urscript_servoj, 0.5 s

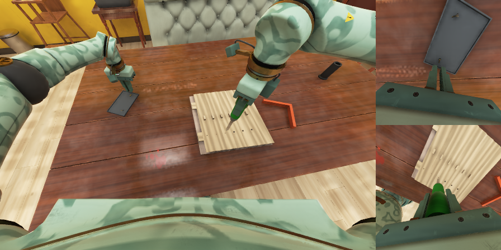R joints 105 44 -84 124 -123 117 -11, 413 -159 199, -1 0 -100, 79 -61 -1, 37. L joints 95 27 -101 45 -110 89 166, 657 302 35, 0 0 -100, 10 100 0, 8. Torso joints 242. Base. Head 0 60. Camera 175 0 499, 50 0 -87, 0 -100 0
servoj([1.8350, 0.7640, -1.4624, 2.1727, -2.1424, 2.0495, -0.1903]) # right
rq_move(169) # right
servoj([1.6512, 0.4764, -1.7675, 0.7877, -1.9245, 1.5570, 2.8950]) # left
rq_move(236) # left
set_torso([0.242])
set_base([0.000, 0.000, 0.0000])
set_head([0.0014, 1.0457])

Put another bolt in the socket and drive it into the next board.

servoj([1.7861, 0.7668, -1.4876, 2.1804, -2.1815, 2.0068, -0.1681]) # right
rq_move(208) # right
servoj([1.6297, 0.5293, -1.7693, 0.8986, -1.9486, 1.5190, 2.9837]) # left
rq_move(234) # left
